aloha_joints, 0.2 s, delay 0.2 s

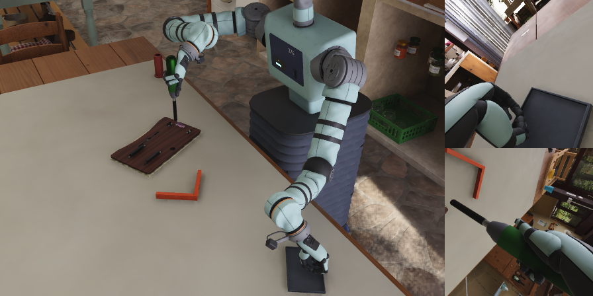R joints 84 45 -52 119 66 -102 20, 557 -54 321, 80 -39 -46, 35 92 -17, 0, tips 57 79 66, 17 28 69, 4 21 56. L joints 34 21 37 79 12 -137 131, 414 582 16, -3 4 -100, 56 -83 -5, 0, tips 14 -33 90, 16 -44 92, 6 -36 59. Torso joints 207. Base. Camera 1012 1149 1003, -40 -70 -59, -87 49 0
[0.594, 0.360, 0.639, 1.385, 0.211, -2.398, 2.293, 0.00, 0.014, -0.033, 0.090, 0.016, -0.044, 0.092, 0.006, -0.036, 0.059, 1.472, 0.780, -0.908, 2.085, 1.147, -1.783, 0.344, 0.00, 0.057, 0.079, 0.066, 0.017, 0.028, 0.069, 0.004, 0.021, 0.056, 0.207, 0.000, 0.000, 0.000]

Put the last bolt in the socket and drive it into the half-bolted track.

[0.457, 0.420, 0.530, 1.526, 0.356, -2.296, 2.061, 0.00, 0.014, -0.033, 0.089, 0.016, -0.043, 0.092, 0.006, -0.036, 0.059, 1.475, 0.780, -0.906, 2.084, 1.155, -1.784, 0.346, 0.00, 0.054, 0.080, 0.068, 0.017, 0.027, 0.063, 0.005, 0.025, 0.050, 0.207, 0.000, 0.000, 0.000]
